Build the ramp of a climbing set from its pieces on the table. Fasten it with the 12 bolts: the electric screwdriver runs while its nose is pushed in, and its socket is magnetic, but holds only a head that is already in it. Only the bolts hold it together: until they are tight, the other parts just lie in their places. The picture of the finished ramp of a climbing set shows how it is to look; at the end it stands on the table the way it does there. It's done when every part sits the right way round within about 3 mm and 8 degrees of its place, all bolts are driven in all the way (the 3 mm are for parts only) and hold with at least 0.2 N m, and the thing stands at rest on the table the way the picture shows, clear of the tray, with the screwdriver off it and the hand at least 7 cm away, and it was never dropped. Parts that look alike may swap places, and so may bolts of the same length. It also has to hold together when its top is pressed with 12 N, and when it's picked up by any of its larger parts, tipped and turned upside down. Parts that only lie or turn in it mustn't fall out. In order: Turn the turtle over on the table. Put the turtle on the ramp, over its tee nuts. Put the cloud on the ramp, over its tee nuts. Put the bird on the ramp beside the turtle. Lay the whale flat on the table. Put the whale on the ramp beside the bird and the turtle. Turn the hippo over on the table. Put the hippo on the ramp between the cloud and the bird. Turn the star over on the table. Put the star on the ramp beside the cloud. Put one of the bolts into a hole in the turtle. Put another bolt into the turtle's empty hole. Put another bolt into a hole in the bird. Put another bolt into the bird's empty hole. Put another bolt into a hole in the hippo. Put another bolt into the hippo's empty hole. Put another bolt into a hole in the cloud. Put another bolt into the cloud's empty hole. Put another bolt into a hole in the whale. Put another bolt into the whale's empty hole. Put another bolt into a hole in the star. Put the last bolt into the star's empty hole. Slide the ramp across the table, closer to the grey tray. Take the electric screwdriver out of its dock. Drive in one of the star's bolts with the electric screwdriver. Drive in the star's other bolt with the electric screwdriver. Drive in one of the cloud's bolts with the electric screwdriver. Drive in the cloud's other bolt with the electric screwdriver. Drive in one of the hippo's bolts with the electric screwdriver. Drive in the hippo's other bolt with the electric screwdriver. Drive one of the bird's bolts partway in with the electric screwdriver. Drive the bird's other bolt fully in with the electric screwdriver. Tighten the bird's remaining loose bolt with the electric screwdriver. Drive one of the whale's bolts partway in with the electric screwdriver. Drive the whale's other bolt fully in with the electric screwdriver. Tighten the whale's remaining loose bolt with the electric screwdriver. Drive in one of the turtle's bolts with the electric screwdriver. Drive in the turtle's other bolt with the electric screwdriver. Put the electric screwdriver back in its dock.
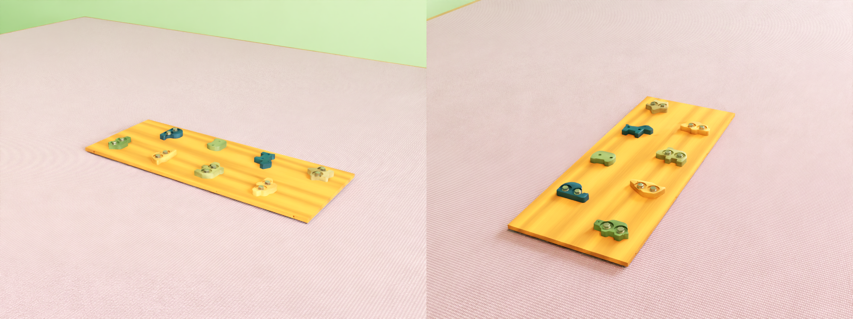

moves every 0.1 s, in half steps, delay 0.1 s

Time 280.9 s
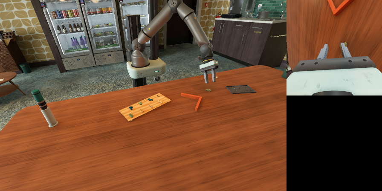C532 R604615460502581441445550567042e555502534

R498500501471434565500
R498516501464444562500e544548560
R498534504454456557500
R500542504457472537500
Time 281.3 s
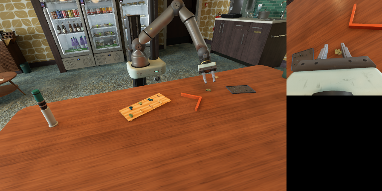C532 R603616461501564423402516512042e562508545

R500538500467490515500
R499524498481498504500
hold
R500502500499500498500
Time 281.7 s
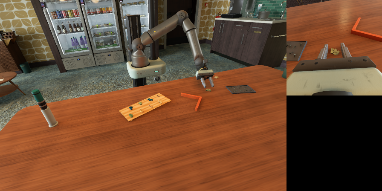C532 R604624462502543410400499497042e572524556

R500500500
hold
hold
hold
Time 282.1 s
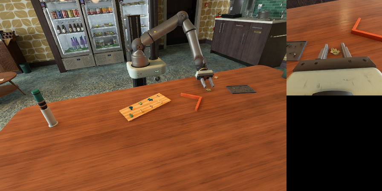C532 R604624462503543410400500497042e572525556

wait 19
R500508500
R500520500
R502524499
R502520499
